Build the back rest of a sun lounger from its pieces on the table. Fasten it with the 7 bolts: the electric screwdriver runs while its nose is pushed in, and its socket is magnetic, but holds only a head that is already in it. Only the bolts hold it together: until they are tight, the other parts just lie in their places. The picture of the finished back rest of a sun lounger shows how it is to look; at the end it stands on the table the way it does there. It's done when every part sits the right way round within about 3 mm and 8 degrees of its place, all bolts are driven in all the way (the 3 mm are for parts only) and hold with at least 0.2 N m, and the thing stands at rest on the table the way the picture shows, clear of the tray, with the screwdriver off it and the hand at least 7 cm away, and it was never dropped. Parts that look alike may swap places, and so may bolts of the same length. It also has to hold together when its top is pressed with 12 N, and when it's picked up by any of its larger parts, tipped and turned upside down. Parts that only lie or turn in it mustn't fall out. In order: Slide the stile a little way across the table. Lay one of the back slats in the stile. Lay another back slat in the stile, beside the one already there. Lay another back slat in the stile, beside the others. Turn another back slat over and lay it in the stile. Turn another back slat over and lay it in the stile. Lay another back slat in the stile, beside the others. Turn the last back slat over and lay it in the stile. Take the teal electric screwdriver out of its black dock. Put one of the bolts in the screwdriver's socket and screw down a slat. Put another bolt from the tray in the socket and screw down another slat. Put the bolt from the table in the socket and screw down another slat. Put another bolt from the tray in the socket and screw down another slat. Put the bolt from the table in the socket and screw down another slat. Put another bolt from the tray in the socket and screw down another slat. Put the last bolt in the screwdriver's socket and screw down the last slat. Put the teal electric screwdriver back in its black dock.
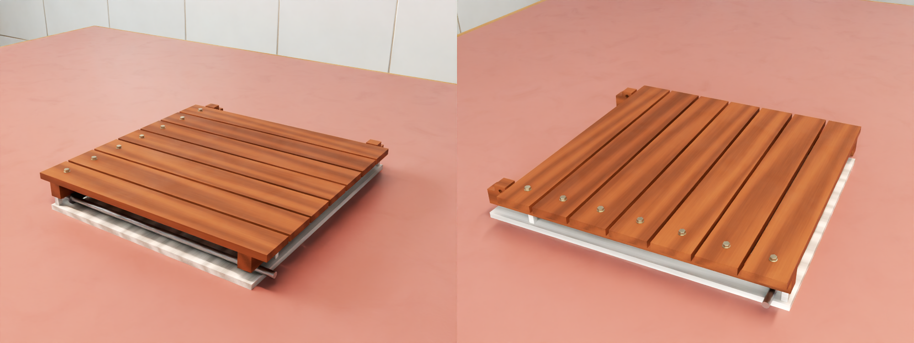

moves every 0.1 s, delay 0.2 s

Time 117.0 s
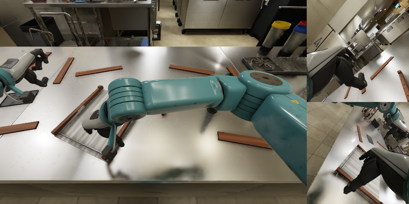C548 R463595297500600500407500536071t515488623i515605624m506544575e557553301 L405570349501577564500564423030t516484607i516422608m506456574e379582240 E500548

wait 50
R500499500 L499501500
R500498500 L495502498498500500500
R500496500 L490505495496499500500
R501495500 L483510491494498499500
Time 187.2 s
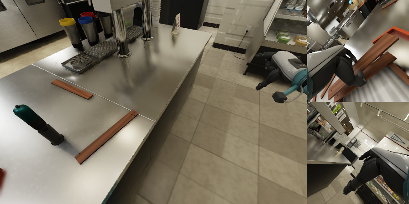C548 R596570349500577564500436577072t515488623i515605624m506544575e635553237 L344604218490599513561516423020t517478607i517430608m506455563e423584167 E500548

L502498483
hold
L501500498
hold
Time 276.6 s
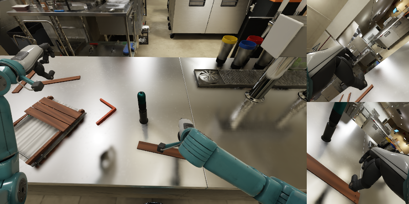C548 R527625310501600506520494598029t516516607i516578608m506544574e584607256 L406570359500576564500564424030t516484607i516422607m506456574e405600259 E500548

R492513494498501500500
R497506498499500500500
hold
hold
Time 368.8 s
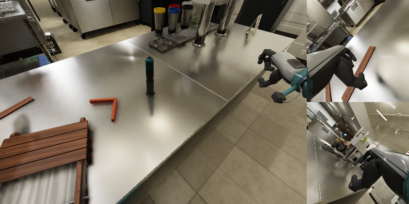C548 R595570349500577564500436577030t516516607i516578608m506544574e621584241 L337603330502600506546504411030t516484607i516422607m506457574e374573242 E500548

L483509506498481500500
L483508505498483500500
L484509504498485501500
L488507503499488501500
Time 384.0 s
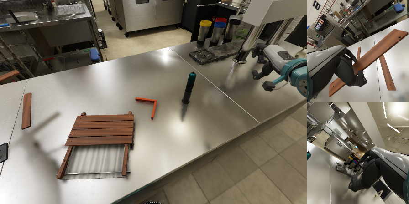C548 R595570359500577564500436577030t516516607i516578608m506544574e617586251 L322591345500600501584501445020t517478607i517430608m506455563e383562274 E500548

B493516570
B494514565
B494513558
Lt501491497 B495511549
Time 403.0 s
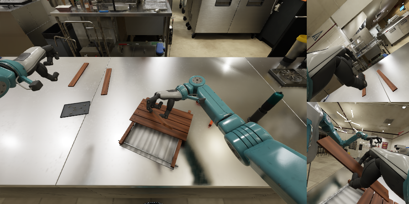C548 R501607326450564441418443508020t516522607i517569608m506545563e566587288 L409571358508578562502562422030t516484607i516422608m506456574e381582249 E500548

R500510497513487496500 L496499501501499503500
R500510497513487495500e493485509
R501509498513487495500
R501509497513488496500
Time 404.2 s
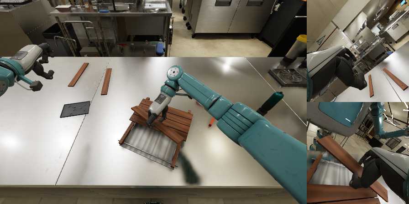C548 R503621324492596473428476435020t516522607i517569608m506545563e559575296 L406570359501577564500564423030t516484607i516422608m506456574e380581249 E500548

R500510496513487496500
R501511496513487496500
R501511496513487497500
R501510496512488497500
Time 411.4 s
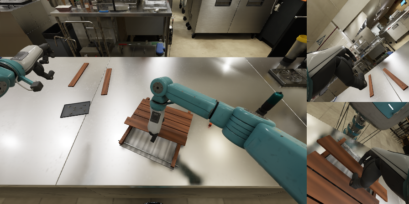C548 R505632322506598516462517409020t516522607i517569608m506545563e563577295 L406570359501577564500564423030t516484607i516422608m506456574e381582249 E500548

R501513499
R500511499502499501500
R500508500
R500506500
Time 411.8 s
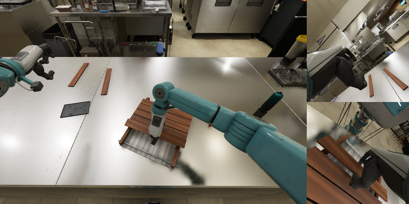C548 R505637322502598520462519409020t516522607i517569608m506545563e565580293 L406570359501577564500564423030t516484607i516422608m506456574e381582249 E500548

R500503500
hold
hold
hold
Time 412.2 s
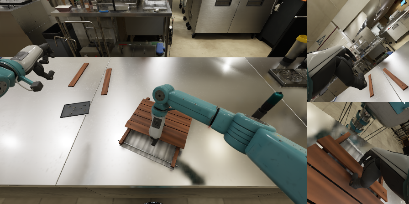C548 R505640322502598520463520409020t516522607i517569608m506545563e564581293 L406570359501577564500564423030t516484607i516422608m506456574e381582249 E500548

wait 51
R500501500
hold
hold
hold
R500501500
hold
hold
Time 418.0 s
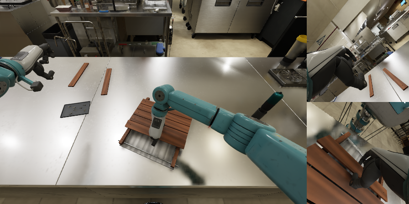C548 R505640322502598520463520409020t516522607i517569608m506545563e564581293 L406570359501577564500564423030t516484607i516422608m506456574e381582249 E500548

hold
R500501500
hold
hold
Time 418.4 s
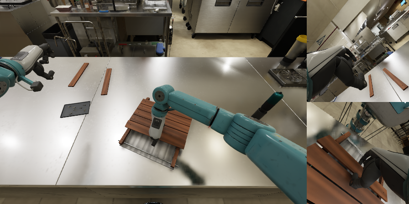C548 R505640322502598520463520409020t516522607i517569608m506545563e564581293 L406570359501577564500564423030t516484607i516422608m506456574e381582249 E500548

R499500500
R499501500
hold
hold
hold
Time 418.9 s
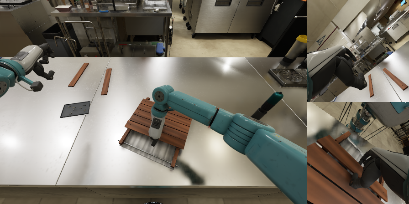C548 R505641322502598520463520409020t516522607i517569608m506545563e564581292 L406570359501577564500564423030t516484607i516422608m506456574e381582249 E500548

hold
hold
Rt500510496
hold
Re496513492
Ri502489495
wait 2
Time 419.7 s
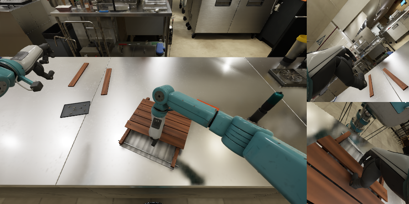C548 R505640322501598520463519409020t516522607i517569608m506545563e563583291 L406570359501577564500564423030t516484607i516422608m506456574e381581249 E500548

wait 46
Rt500505498i501494498
Rt500499500i500499500
Ri500501500
Rt500498500i500502500
Rt500498500i500502500
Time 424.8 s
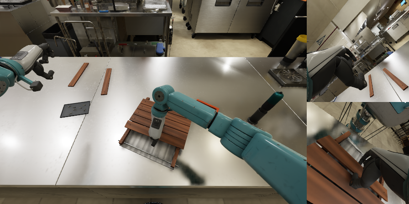C548 R505640322502598520463520409020t516522607i517569608m506545563e563584291 L406570359501577564500564423030t516484607i516422608m506456574e381581249 E500548

Rt500497500i500503500
R500500501i499504500m500499505
Rt500499499m500499506
R500500500m500500506
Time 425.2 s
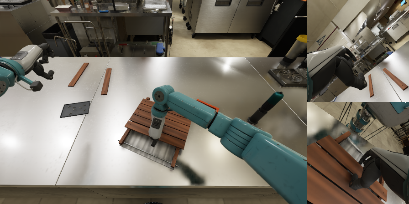C548 R505640322502598520463520409025t516519607i517572608m506545563e563584291 L406570359501577564500564423030t516484607i516422608m506456574e381581249 E500548

Rm500500506
Rm500499505
Rm500499504
R501500501
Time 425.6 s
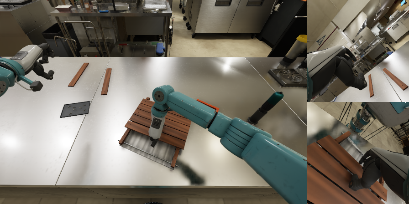C548 R505640322502598520463520409027t516518606i516575608m506544570e563584291 L406570359501577564500564423030t516484607i516422608m506456574e381581249 E500548

hold
R501500502
R501500503
R501500504
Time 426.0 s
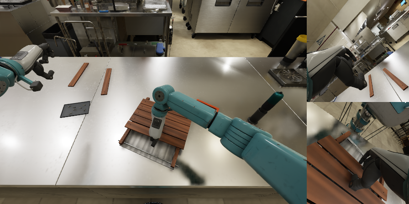C548 R505640322502598520463520409026t516518606i516575608m506543574e563584291 L406570359501577564500564423030t516484607i516422608m506456574e381581249 E500548

R501500503
R501500502t500498501i500503500
hold
R500500501
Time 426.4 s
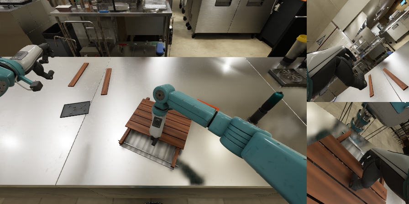C548 R506641323502598520463519409026t516518606i516575608m506543574e562584291 L406570359501577564500564423030t516484607i516422608m506456574e381581249 E500548

hold
hold
R499500499
R499500497
R498500495
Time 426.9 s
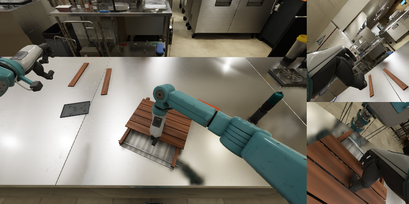C548 R506641324502598520463520409030t516516607i516578608m506543574e562583291 L406570359501577564500564423030t516484607i516422608m506456574e381581249 E500548

R499500495
R499499497
R500497499
R500493500
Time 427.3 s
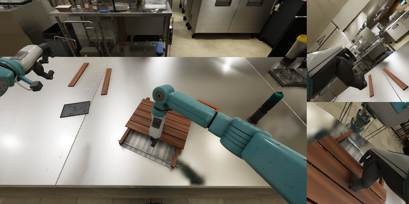C548 R505640322502598521463520409030t516516607i516578608m506543574e563584291 L406570359501577564500564423030t516484607i516422608m506456574e381581249 E500548

R500487500
R499481500
R499479500e506487507
R500480500
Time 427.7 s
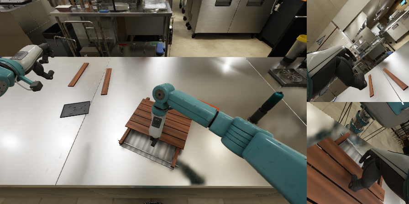C548 R505637322502598520463520409030t516516607i516578608m506543574e563583291 L406570359501577564500564423030t516484607i516422608m506456574e381581249 E500548

R500486500
hold
hold
hold
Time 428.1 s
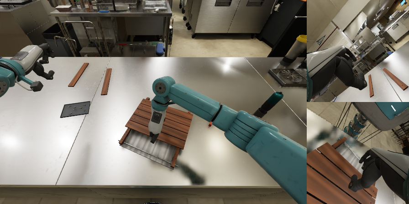C548 R505630322502598521463520409030t516516607i516578608m506543574e565580293 L406570359501577564500564423030t516484607i516422608m506456574e381582249 E500548

hold
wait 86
R502499501500501501500 L500502501500501501500
R504497502500503502500 L500505502500502502500
R507494503500506503500 L500512504499504505500
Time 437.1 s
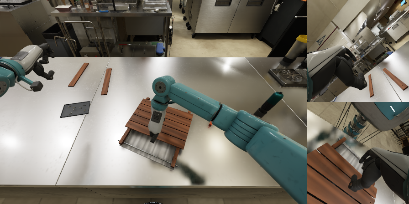C548 R505630322502598520463520409030t516516607i516578608m506543574e565580294 L406570359501577564499564423030t516484607i516422608m506456574e381582249 E500548

R511492505500510505500 L501519506499506509500
R516490506501513506500 L501526508498508511500
R520488507501515507500 L503532510498510513500
R522487508501516508500e534501491 L502534511498511515500
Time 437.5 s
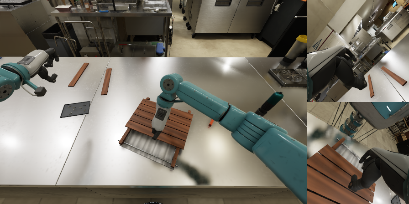C548 R509627324498598521452517414030t516516607i516578608m506543574e570580293 L406576361498577563488563423030t516484607i516422608m506456574e380580249 E500548

R523487508501517508500 L502535511497511516500
R523486509501517508500 L502535511497511515500
R522486509501517509500 L502535511497511515500
R521487509501516509500 L501534511497511515500
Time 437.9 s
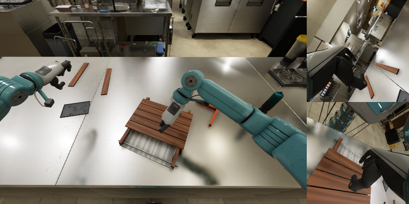C548 R516622326494597523433513427030t516516607i516578608m506543574e584581288 L406589365491579561466555424030t516484607i516422608m506456574e378577250 E500548

R520487508501516508500 L501532511498511514500
R520487508501516507500 L501532511498511514500
R521487509501516508500 L502533512497511514500
R522486509501516508500 L502534512497511515500
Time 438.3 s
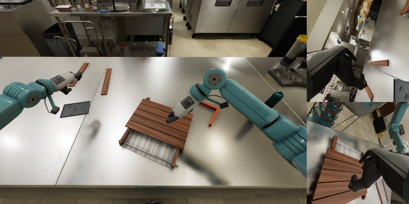C548 R525616330488595527416505445030t516516607i516578608m506543574e595582282 L406603370484578560443543430030t516484607i516422608m506456574e378574256 E500548

R522486508501516508500 L502535511498511516500
R522486508501517509500 L502534510498511516500
R521487508501517509500 L502534511497511515500
R522487509501517508500 L502532512497510514500
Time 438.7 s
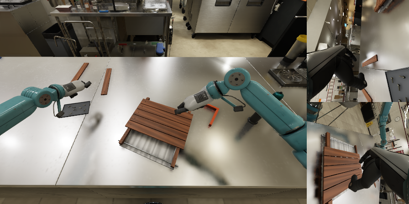C548 R535609334483593533405494470030t516516607i516578608m506543574e604582275 L407620375476575561423523441030t516484607i516422608m506456574e382572264 E500548

R523488508501517508500 L501529511498509513500
R523487507501517508500 L500524509498508511500
R522486507501517508500 L500516506499506508500
R521486508501516508500 L500509503
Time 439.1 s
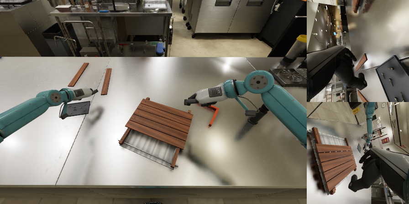C548 R545603338481590538402482495030t516516607i516578608m506543574e612581267 L407633380470572562413505452030t516484607i516422608m506456574e389574272 E500548

R521486508502516508500
R522486508502517509500
R522487508501517509500
R522487509501517508500
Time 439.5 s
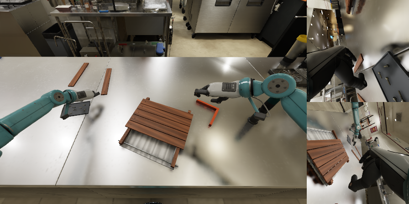C548 R553598341481588544405472515030t516516607i516578608m506543574e618580259 L407636381469571563411501455030t516484607i516422608m506456574e393577275 E500548

R520486509501517508500
R520486508501517508500
R520486507501517508500
R521487507502517508500
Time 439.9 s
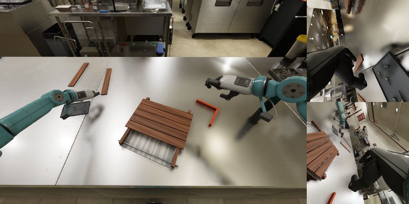C548 R563591346482584551418459540030t516516607i516578608m506543574e622578252 L407636381469571563411501455030t516484607i516422608m506456574e393577275 E500548

R521487507502517508500
R520487508501516508500
R519487509501516508500
R519487509501516507500
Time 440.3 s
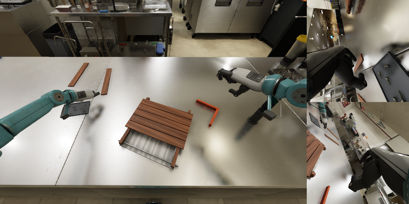C548 R572585349485581556436449557030t516516607i516578608m506543574e624577247 L407636381469571563411501455030t516484607i516422608m506456574e393577275 E500548

R520487509501517507500
R521487509501517508500
R520487509501517508500
R520486509501517508500
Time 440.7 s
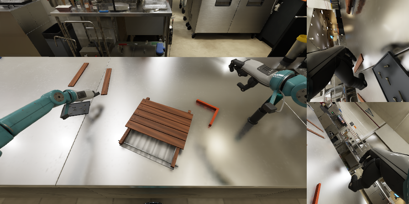C548 R580580353490579560455443568030t516516607i516578608m506543574e622581246 L407636381469571563411501455030t516484607i516422608m506456574e393576275 E500548

R521485509501517508500
R520486509501516507500
R518489507501515506500
R514491506501512505500
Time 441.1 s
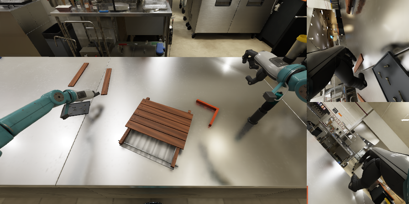C548 R590573357496578563484437576030t516516607i516578608m506543574e617586249 L407636381469571563411501455030t516484607i516422608m506456574e393576275 E500548

R509494504501508503500
R505497502500504502500
R502499501500502501500
R500500500
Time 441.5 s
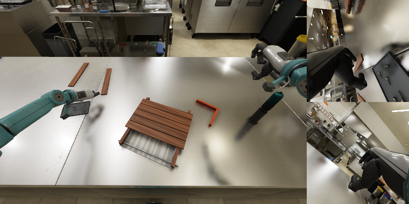C548 R595570359500577564499436577030t516516607i516578608m506543574e613589252 L407636381469571563411501455030t516484607i516422608m506456574e393576275 E500548

hold
hold
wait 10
B499505495
B498516484
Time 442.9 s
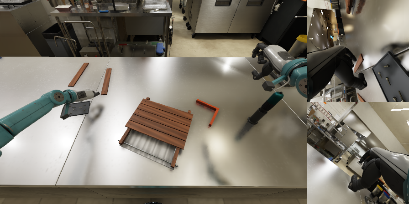C548 R595570359500577564501436577030t516516607i516578608m506543574e613590253 L407636381469571563411501455030t516484607i516422608m506456574e393576275 E500548

B496529471
B494542459
B493551450
B493557445
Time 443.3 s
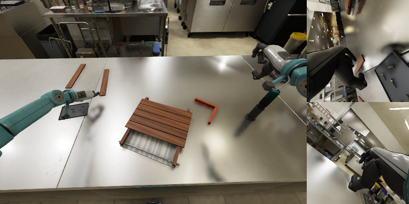C548 R595570359500577564501436577030t516516607i516578608m506543574e612590253 L407636381469571563411500455030t516484607i516422608m506456574e392576275 E500548

B493558443
B494555445
B495549451
B495541460
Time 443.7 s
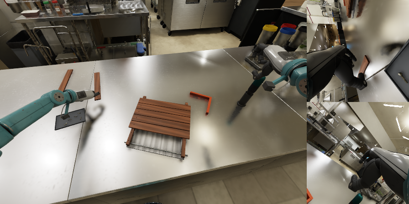C548 R595570359500577564501436577030t516516607i516578608m506543574e610590250 L407636381469571563411501455030t516484607i516422608m506456574e391576277 E500548

B496529471
B498515485
hold
hold
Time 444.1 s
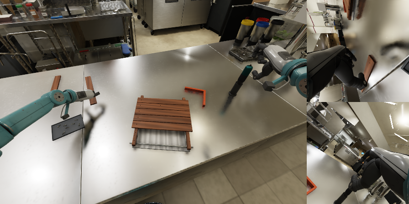C548 R596570359501577564500436577030t516516607i516578608m506543574e613590253 L407636381469571563411501455030t516484607i516422608m506456574e394576275 E500548

hold
hold
hold
hold
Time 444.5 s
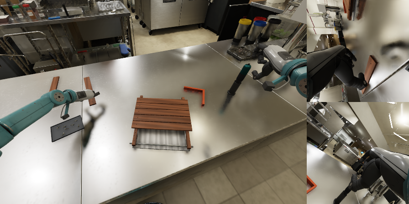C548 R595570359500577564501436577030t516516607i516578608m506543574e612590253 L407636381469571563411501455030t516484607i516422608m506456574e393576275 E500548

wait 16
L500501500
L501505500
L501511500
L501517502
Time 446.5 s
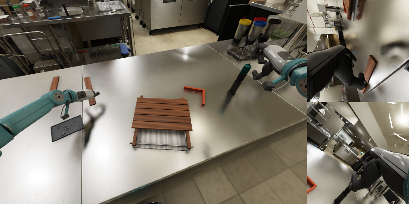C548 R595570359500577564501436577030t516516607i516578608m506543574e613590253 L407636381469571563411501455030t516484607i516422608m506456574e393577275 E500548

L502521502501501501500
L502521501
L501517500
L501511500
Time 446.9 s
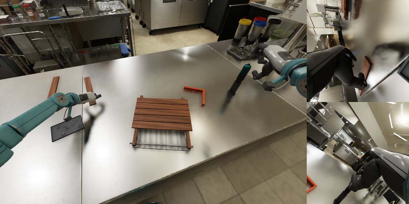C548 R595570359500577564501436577030t516516607i516578608m506543574e613590253 L408642382469571563410501456030t516484607i516422608m506456574e398581276 E500548

L501506501
L500503501
hold
L500500500
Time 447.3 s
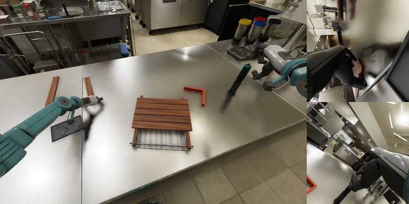C548 R595570359500577564501436577030t516516607i516578608m506543574e613590253 L408648382469570564410500456030t516484607i516422608m506456574e402584277 E500548

hold
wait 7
L500501500
L500502500
L500503500
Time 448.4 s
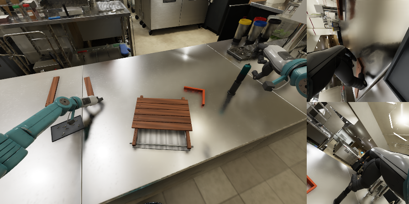C548 R595570359500577564501436577030t516516607i516578608m506543574e613590253 L408648382469570564410500456030t516484607i516422608m506456574e403584277 E500548

L500503500
L500504499
L500504499t501500500
L500505500
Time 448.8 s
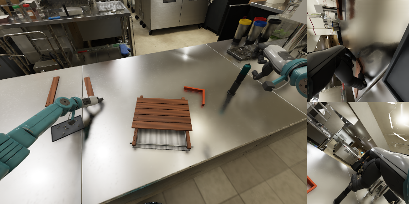C548 R595570359500577564501436577030t516516607i516578608m506543574e613590253 L408649382469570564410500456030t515484607i516422608m506456574e403584278 E500548

L500504500t502497500i501503500
L500503499t502495500i501505500
hold
Lt502495500i501505500
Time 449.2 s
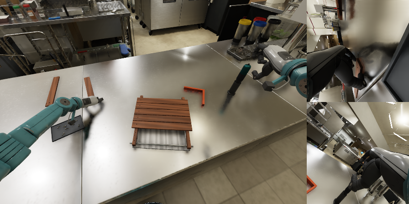C548 R595570359500577564501436577030t516516607i516578608m506543574e612590253 L408649383469570564410501456029t515483607i516423608m506456574e404585278 E500548

Li501505500
L500503499i501505500
Lt501503500i501505500
Lt501502500i500501500
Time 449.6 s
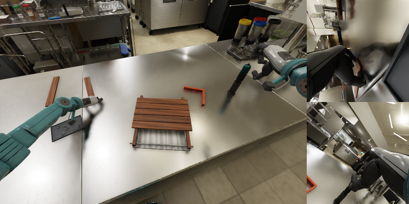C548 R595570359500577564501436577030t516516607i516578608m506543574e613590253 L408649382469570564410501456022t515478607i517428608m506456574e404585278 E500548

L499503499t501497499i501504498m500500498
Lt501492498i501507497m500500497
Lt501491498i501509497m500500497
Lt502491498i502510497m500500497e513514495
